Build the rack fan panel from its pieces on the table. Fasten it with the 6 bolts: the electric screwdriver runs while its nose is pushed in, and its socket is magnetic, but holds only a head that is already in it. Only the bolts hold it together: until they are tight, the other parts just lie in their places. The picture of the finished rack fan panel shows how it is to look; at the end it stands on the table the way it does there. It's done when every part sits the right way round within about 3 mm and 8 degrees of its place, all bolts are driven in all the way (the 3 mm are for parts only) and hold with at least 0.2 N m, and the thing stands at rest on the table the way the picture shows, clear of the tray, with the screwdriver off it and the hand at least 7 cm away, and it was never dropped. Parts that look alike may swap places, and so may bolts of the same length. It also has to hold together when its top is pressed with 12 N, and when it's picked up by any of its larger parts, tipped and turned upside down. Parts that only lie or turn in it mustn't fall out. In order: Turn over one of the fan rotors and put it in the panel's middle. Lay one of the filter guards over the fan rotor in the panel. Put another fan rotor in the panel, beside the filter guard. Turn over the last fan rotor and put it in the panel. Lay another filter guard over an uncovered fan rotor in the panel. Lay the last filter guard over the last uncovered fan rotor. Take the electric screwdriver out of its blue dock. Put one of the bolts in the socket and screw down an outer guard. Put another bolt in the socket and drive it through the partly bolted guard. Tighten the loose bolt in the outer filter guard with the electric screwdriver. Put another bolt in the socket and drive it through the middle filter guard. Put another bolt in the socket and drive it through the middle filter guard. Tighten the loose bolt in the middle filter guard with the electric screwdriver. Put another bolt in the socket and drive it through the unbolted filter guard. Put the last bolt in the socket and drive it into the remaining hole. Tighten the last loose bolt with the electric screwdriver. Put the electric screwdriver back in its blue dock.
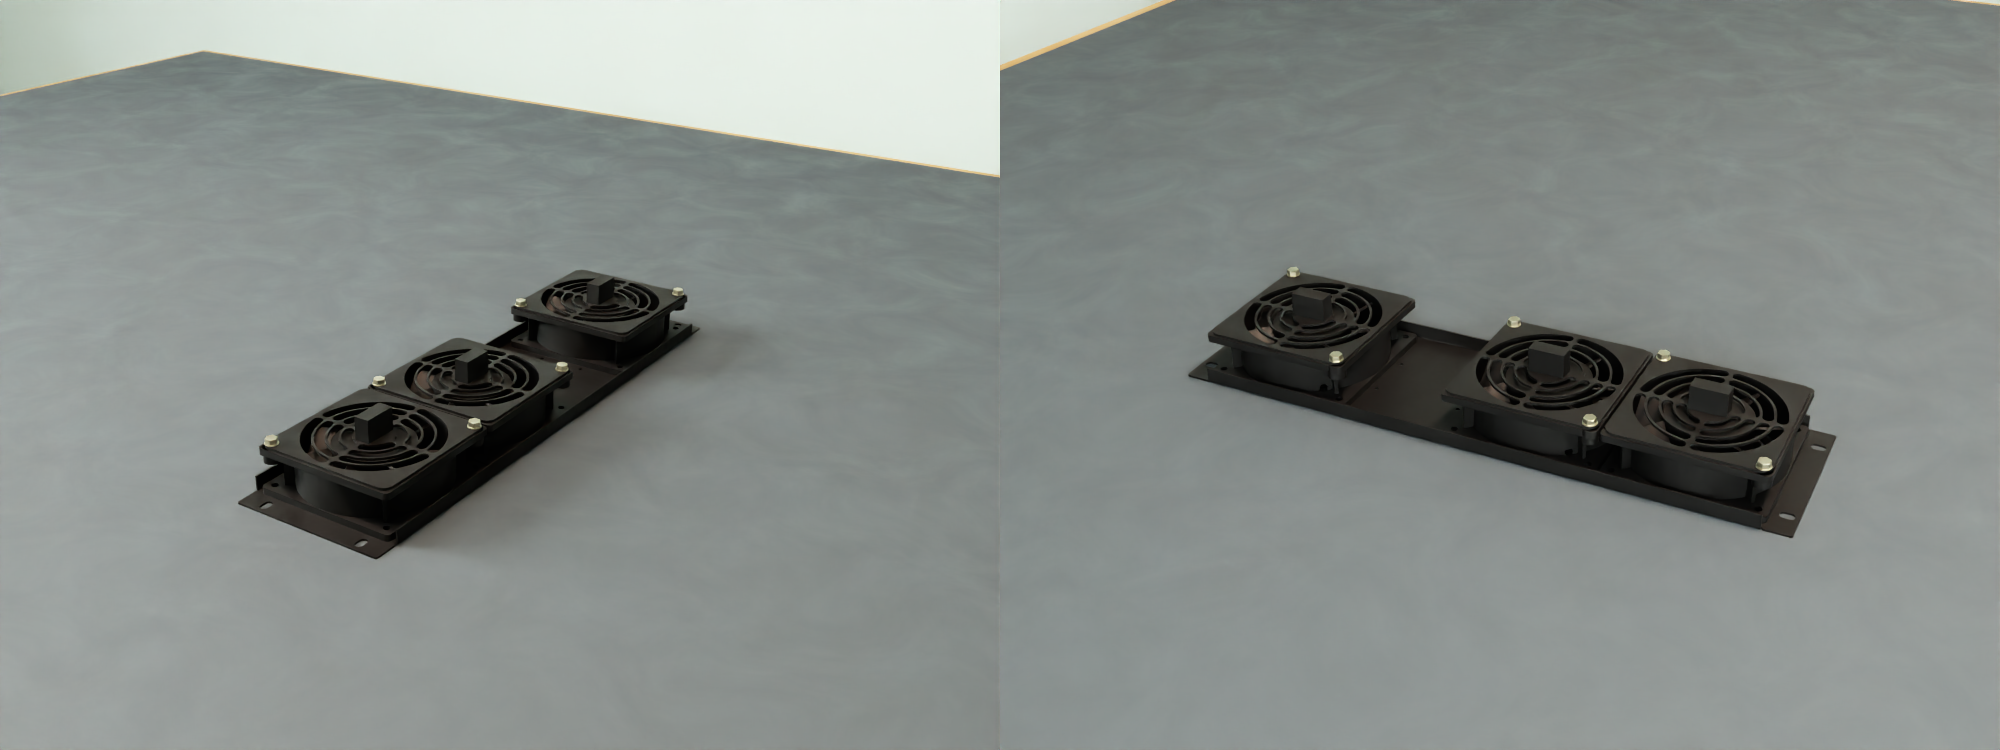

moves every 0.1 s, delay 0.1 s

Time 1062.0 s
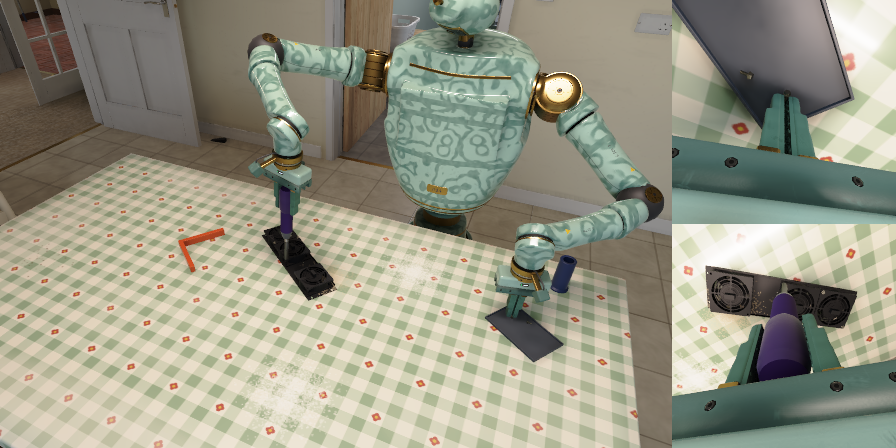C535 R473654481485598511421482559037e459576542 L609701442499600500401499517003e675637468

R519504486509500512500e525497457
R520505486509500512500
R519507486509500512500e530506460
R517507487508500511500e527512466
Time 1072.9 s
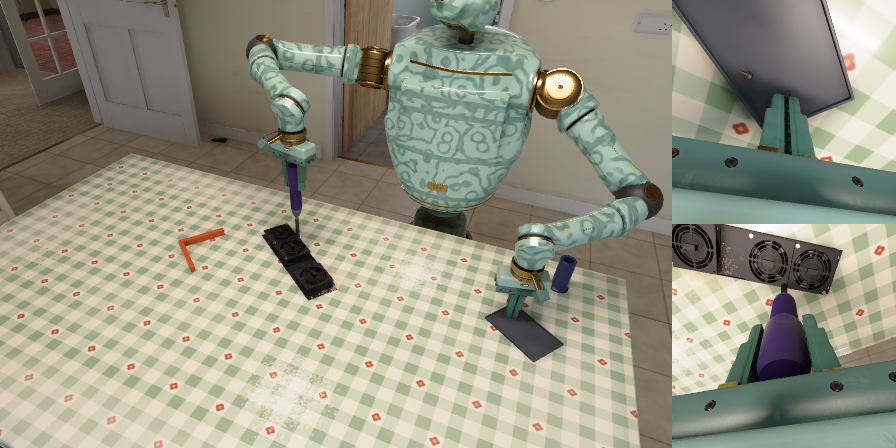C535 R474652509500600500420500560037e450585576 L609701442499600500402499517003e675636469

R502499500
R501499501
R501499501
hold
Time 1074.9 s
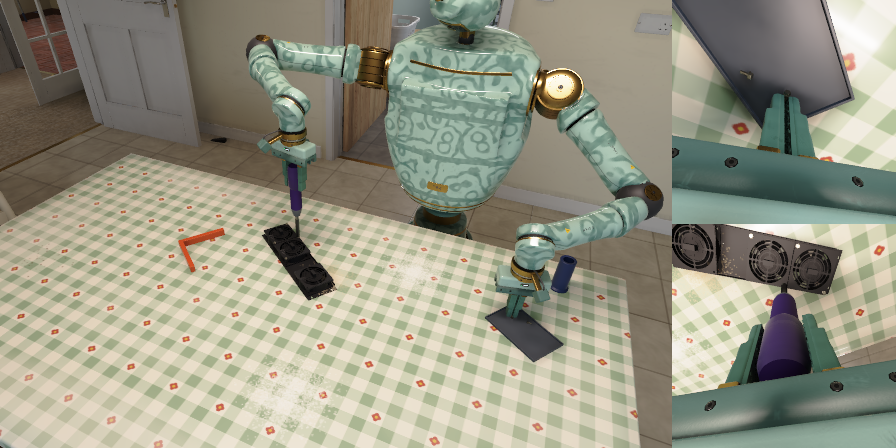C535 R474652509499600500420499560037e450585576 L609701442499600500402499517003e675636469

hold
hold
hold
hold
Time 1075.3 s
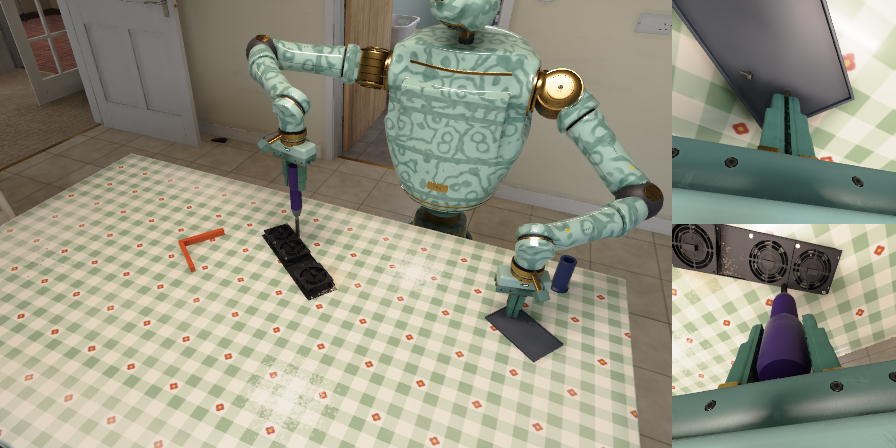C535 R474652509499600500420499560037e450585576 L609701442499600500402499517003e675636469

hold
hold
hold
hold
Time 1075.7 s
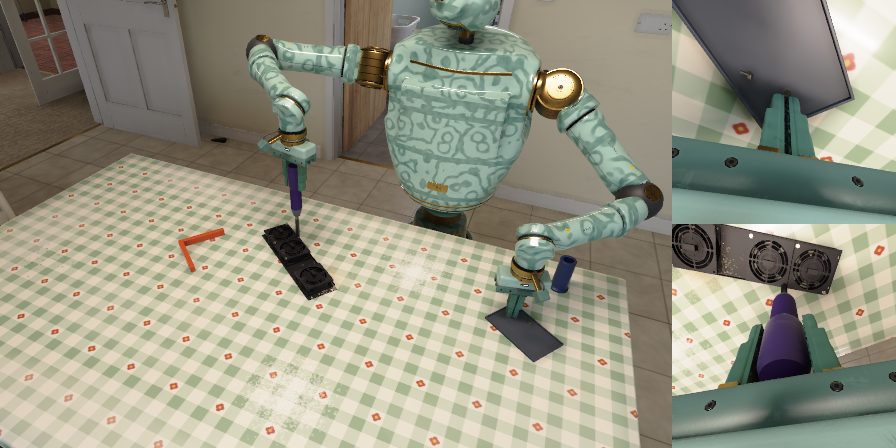C535 R474652509499600500420499560037e450585576 L609701442499600500402499517003e675636469

hold
hold
hold
hold
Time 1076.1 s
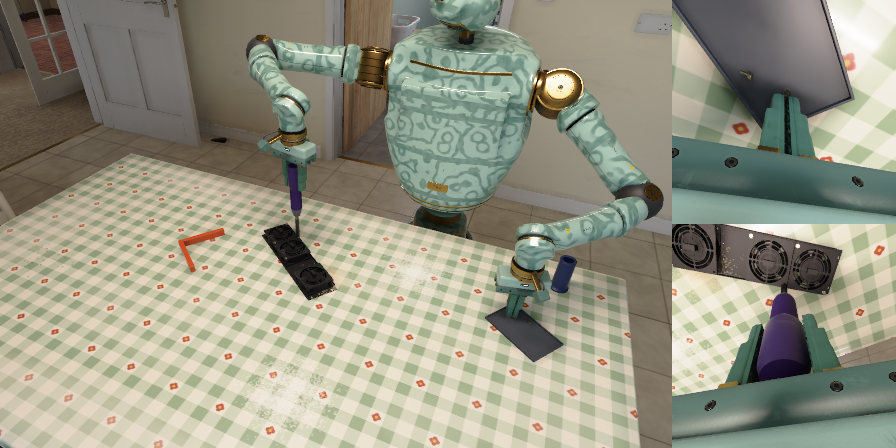C535 R474652509499600500420499560037e450585576 L609701442499600500402499517003e675636469

hold
hold
hold
hold
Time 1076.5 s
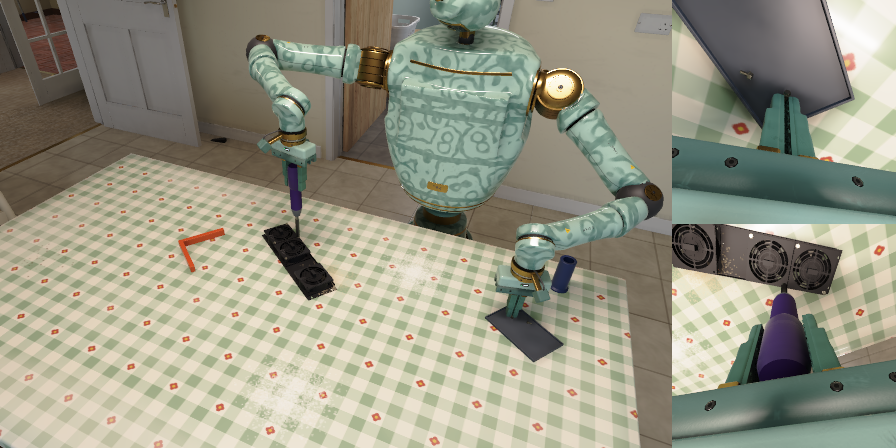C535 R474652509499600500420499560037e450585576 L609701442499600500402499517003e675636469

hold
hold
R500500500
R500501500
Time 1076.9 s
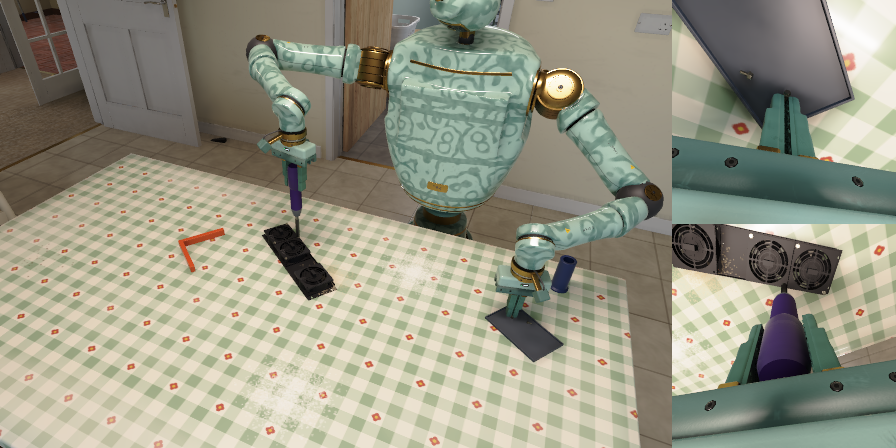C535 R474652509499600500420500560037e450585576 L609701442499600500402499517003e675636469

R501503501
R501504501
R500504501
hold
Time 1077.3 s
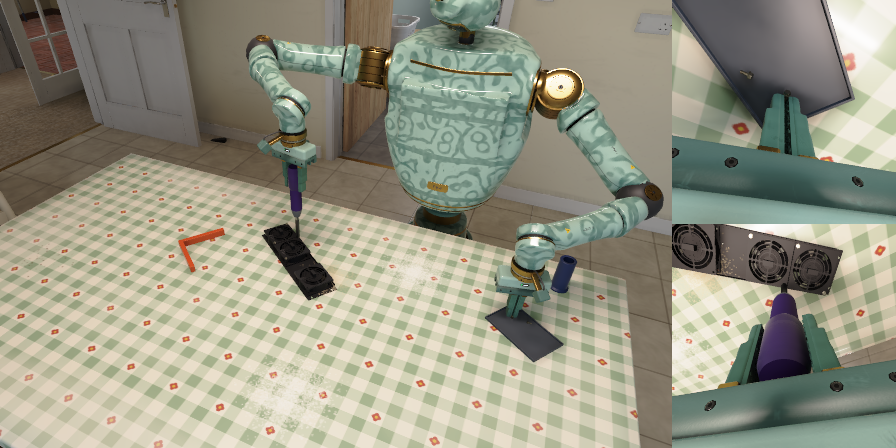C535 R474654509499600499420500560037e450586576 L609701442499600500402499517003e675636469

hold
R501502500
hold
hold
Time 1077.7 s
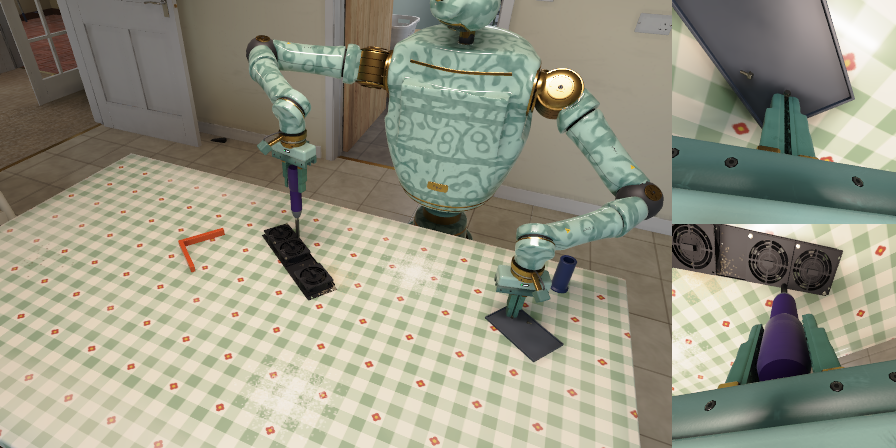C535 R474654509499600500420499560037e450585575 L609701442499600500402499517003e675636469

hold
hold
hold
hold
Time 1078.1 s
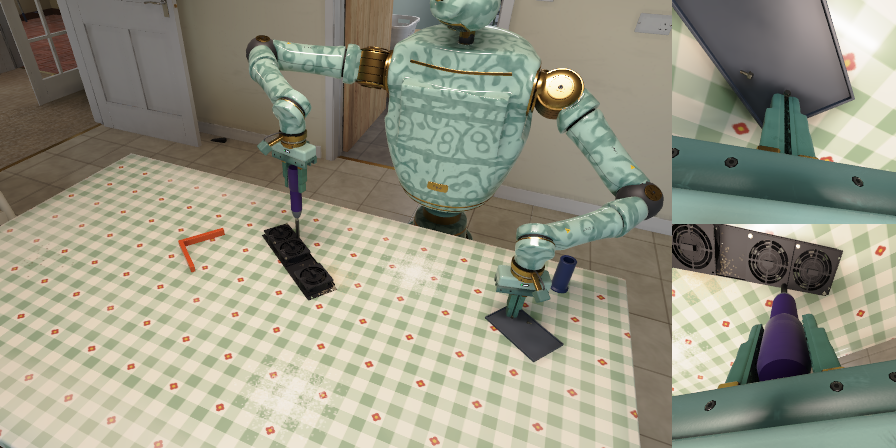C535 R474654509499600500420499560037e450586575 L609701442499600499402499517003e675636469

hold
hold
R500502501
hold
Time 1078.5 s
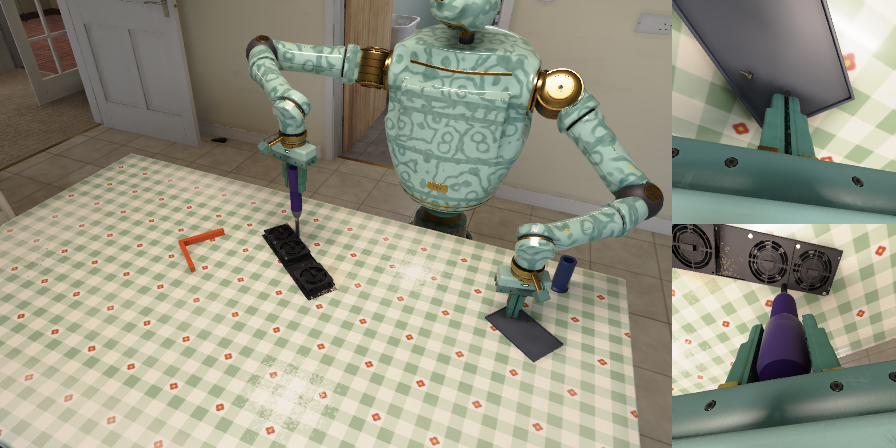C535 R474654509499600499420499560037e450586576 L609701442499600500402499517003e675636469

R500502500
hold
hold
hold
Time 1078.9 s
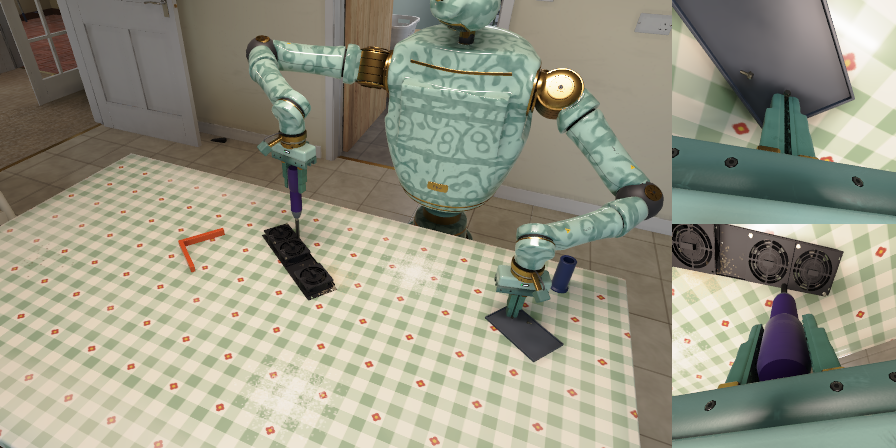C535 R474654509499600500420499560037e450586575 L609701442499600500402499517003e675636469

hold
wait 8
R501500501
R501498501
R500498501
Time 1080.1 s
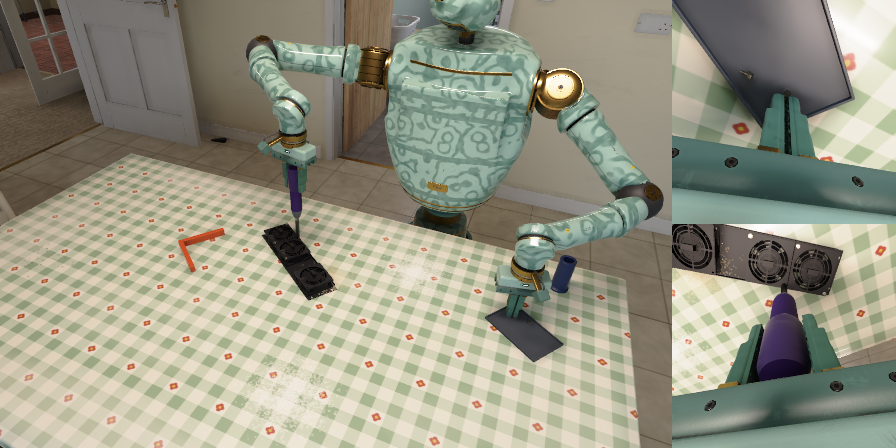C535 R474653509499600499420499560037e450586576 L609701442499600500402499517003e675636469

R500498500
hold
hold
hold
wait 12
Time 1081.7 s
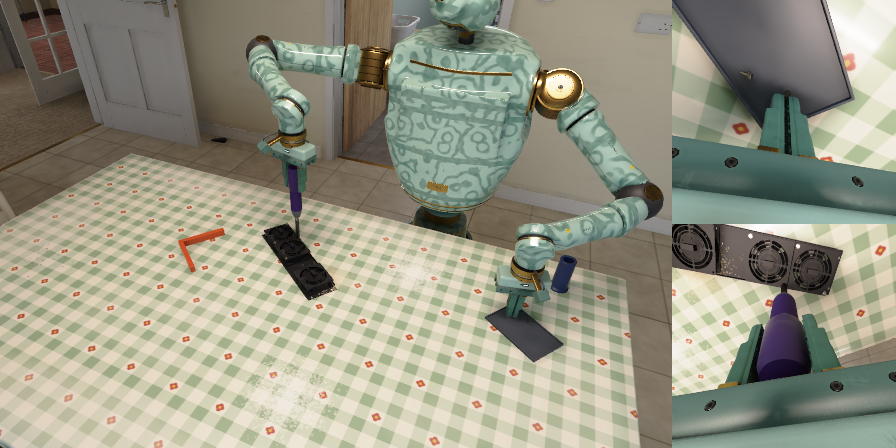C535 R474653509499600500420500560037e450586576 L609701441499600500401499517003e675636469

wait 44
R499499501499500499500 L501497501500500500490
R497499503498500497500 L501490501
R493499506496500495500 L500481500500498500500
R488500510493500492500 L499473500500495500500
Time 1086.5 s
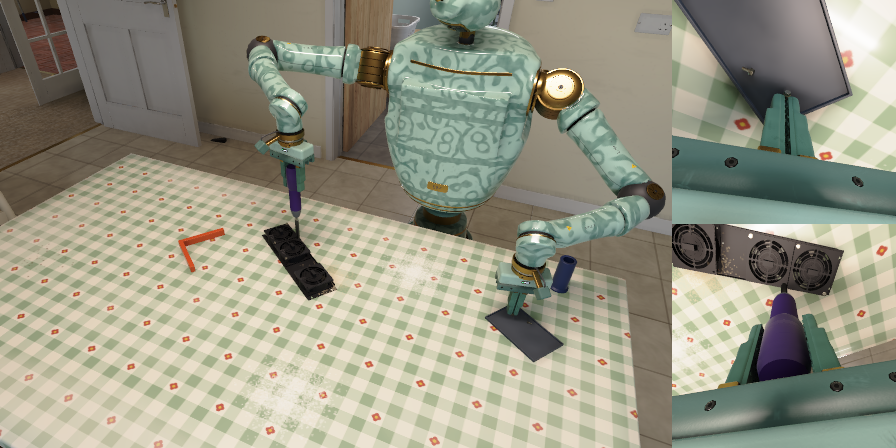C535 R472654510503600497420505560037e450587580 L609696442499600499401499516002e675634468

R484501513492501489500 L496474501501489500500
R482502514491501488500 L491485502502481500500
R481503514491500488500 L488496503502473500500
R481505514491500488500 L486500503502467499500
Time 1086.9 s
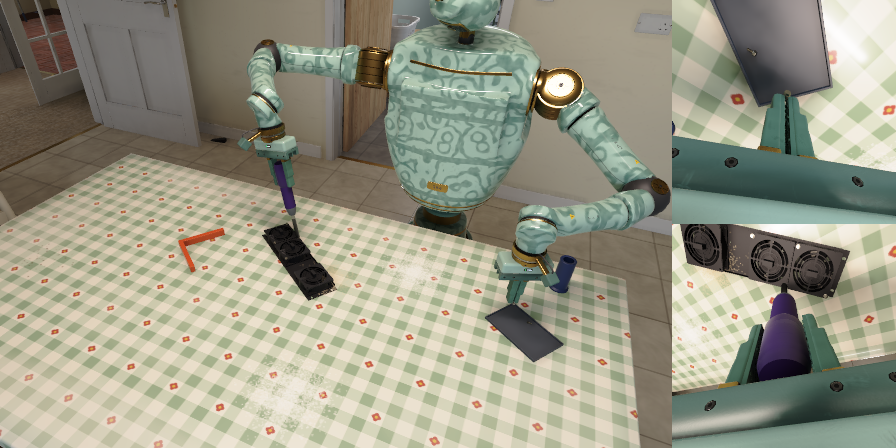C535 R464655516522596483423528558037e453594597 L605689442499600501401499488002e674632465

R482506514492500489500 L484500504502463500500
R483506514492501491500 L483499504502462500500
R486507511493500492500 L484500503503462499500
R491504508495500494500 L483500503504461499500
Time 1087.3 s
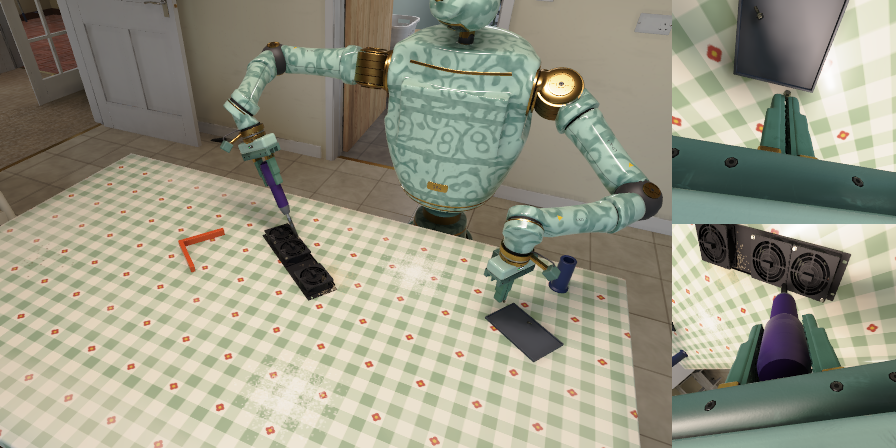C535 R457659522539587470430549552037e456597606 L597690444499600504427502431002e668632462

R494500505498500497500 L483499504505461499500
R496496504 L483499504506461499500
R498490502 L483500505507461499500
R499482501 L483499505507461498500
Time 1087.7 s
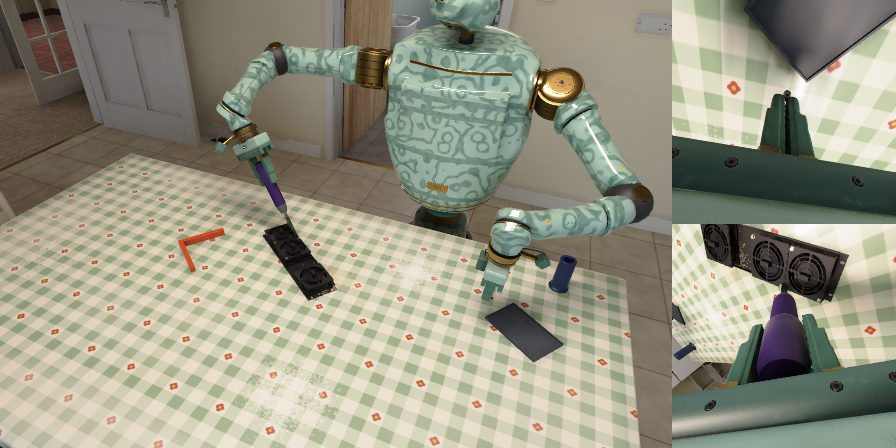C535 R455658523540586469431550552037e457598607 L590690446497599511471510405002e661632460

R506477495499498500500 L483499505507461498500e488502497
R520478485497493501500 L484499504508462497500
R531483476496489502500 L484499504510462496500
R537488471495488503500 L483499504511463495500
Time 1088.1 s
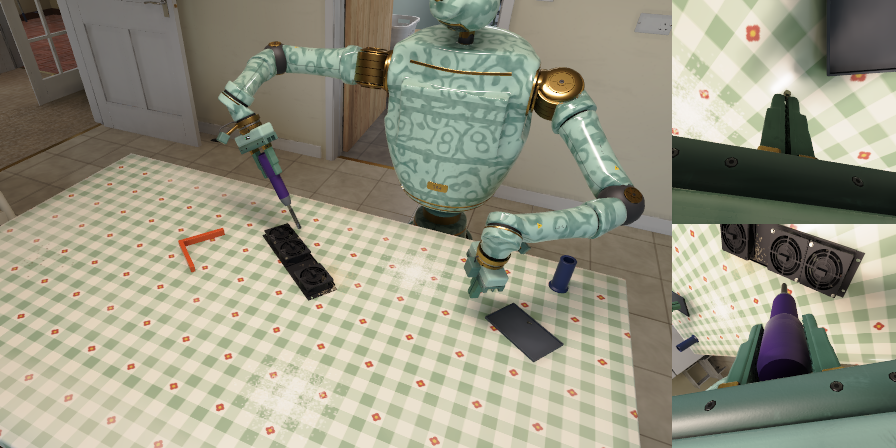C535 R464649515541586471424550542037e455596604 L581689448492597522535523409002e656632458

R539491470494487503500 L483499505511463495500
R540492470494486502500 L483498505512464494500
R540492470495486502500e492486465 L483498505514464494500
R540491469495487503500 L482498505515464493500e487501499
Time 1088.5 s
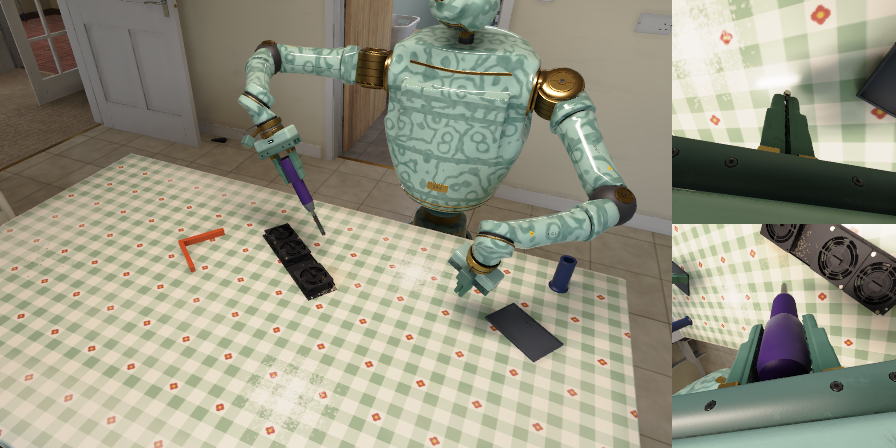C535 R482646501543586473415549521037e452592590 L573688450486593535579532448002e650631456

R540491470494487503500e495485460 L483499506515465491500
R540493470494486503500 L484499506516467490500
R540490469494486503500 L483496505517467489500
R541492470495487503500 L484498506519468488500
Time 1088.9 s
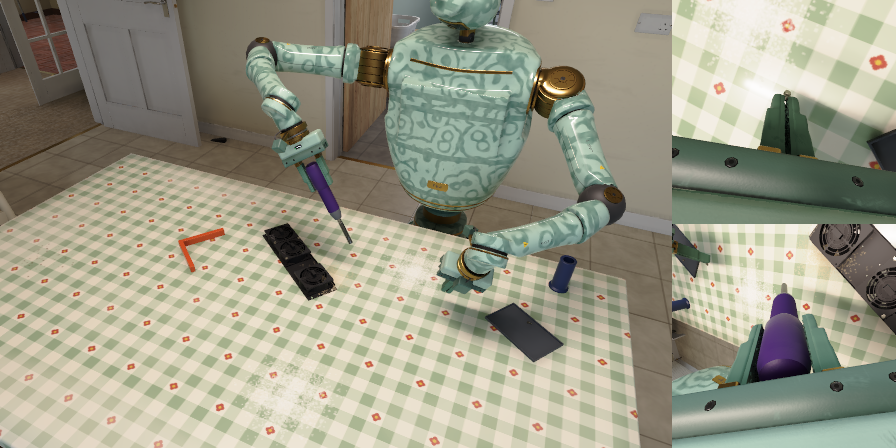C535 R499643488544586475411545500037e450586572 L565688452479585549597523501002e643631456

R539491470495487503500e507488454 L483497506520470487500
R539492470495487502500 L483497506521470487500e486502498
R540491469494487502500e513490453 L484497505519472487500
R539492470494487503500 L487499504518476488500
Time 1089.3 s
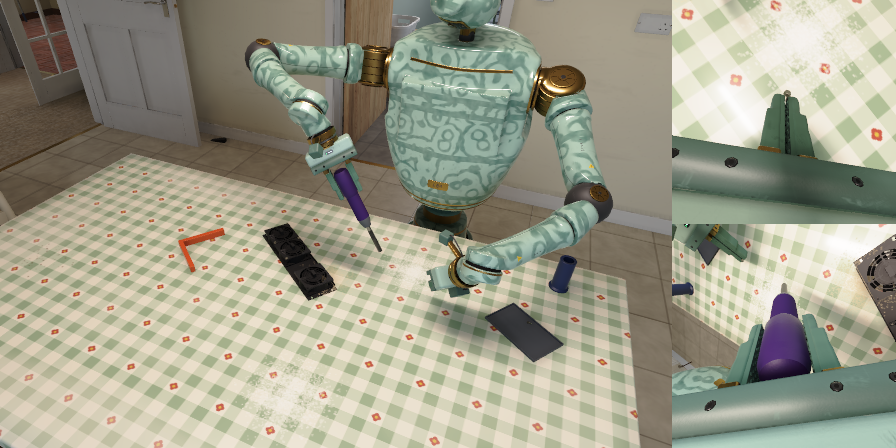C535 R514641476545586477411542481037e455582551 L559688454472574561591500542002e637631455

R535492472495489503500 L488496502516480490500
R528499481496492502500 L490497504512483492500
R519504488497495500500 L489496506509487495500
R510506493 L488494509505493497500
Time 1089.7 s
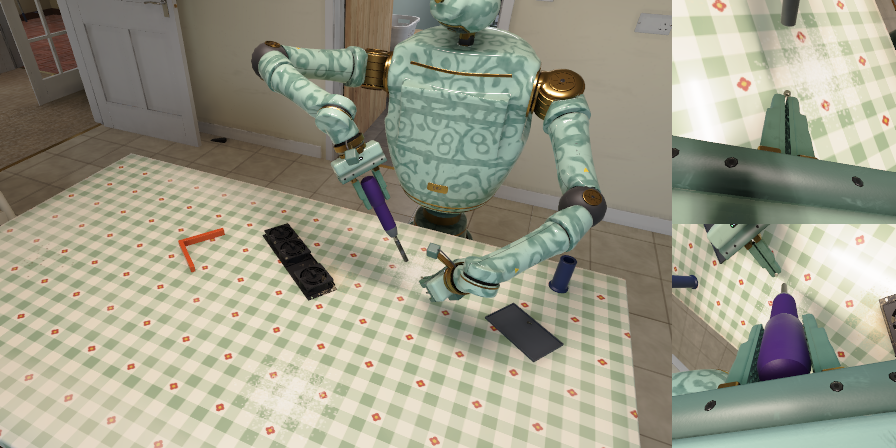C535 R527640466545586478413537467037e461581537 L553686455464565567575478562002e634632455

R504506497 L488493510502497498500
R501502500500500500500 L492493507501499500500
L496494504
hold
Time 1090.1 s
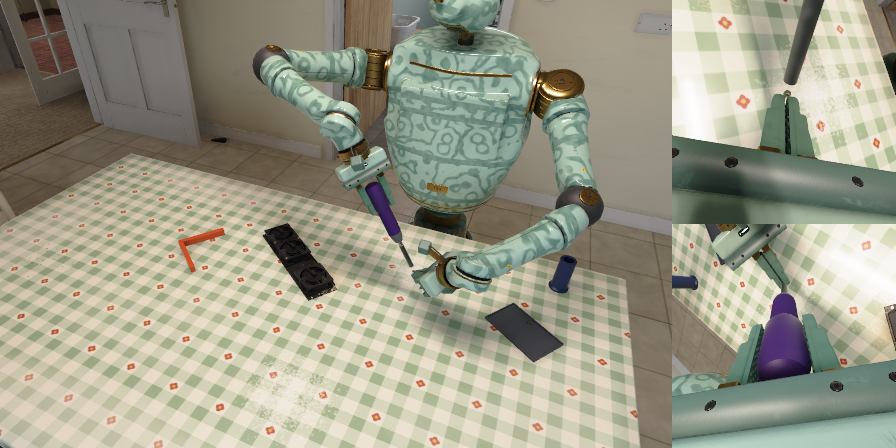C535 R528642466545587479413537467037e462582536 L550684458463564567574477563002e633631455

hold
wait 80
L500499500
L500497500
L499495499
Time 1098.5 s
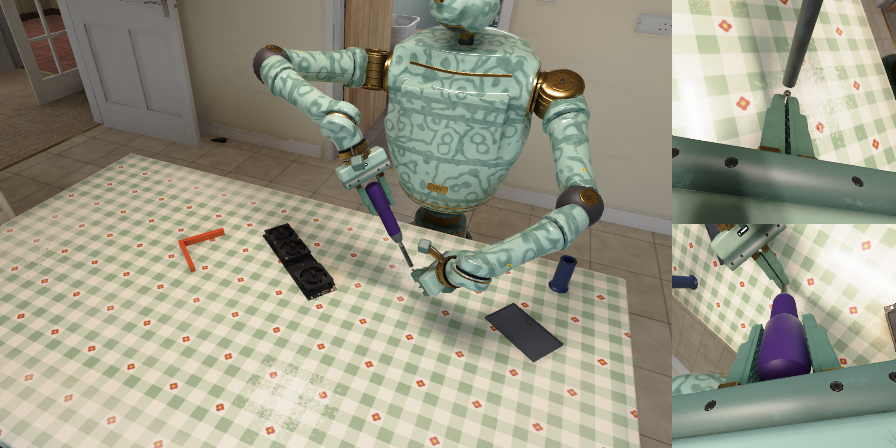C535 R528642466545587479413537467037e462582536 L550683457463564567574477563002e633631455

L499494499
L499494499
L499496500
L499497500
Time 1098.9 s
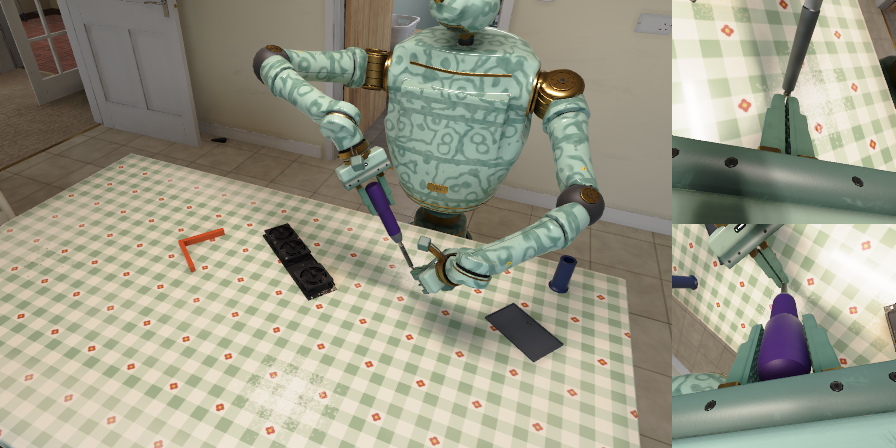C535 R528642466545587479413537467037e462582536 L549682457463564567574477563002e633630454

hold
hold
L500499501
L500498501
hold
